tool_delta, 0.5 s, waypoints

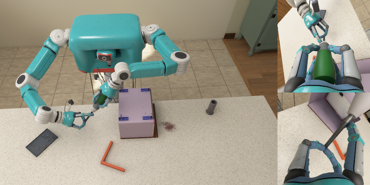R -293 971 629, 78 59 20, 18 9 -98, 0, tips 0 -5 110, 75 0 122, 0 6 110, -76 0 122. L -204 849 661, -58 78 -23, -39 -2 92, 29, tips 0 23 122, 21 0 123, 0 -19 122, -21 0 122. Base. Camera 1088, -1 76 65, 100 1 0

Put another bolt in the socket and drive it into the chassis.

R502500501499500500500t500505497i501500500m500492494r500500500 L501501500500499500486t500475485i460496468m499537471r539496471 B500500500
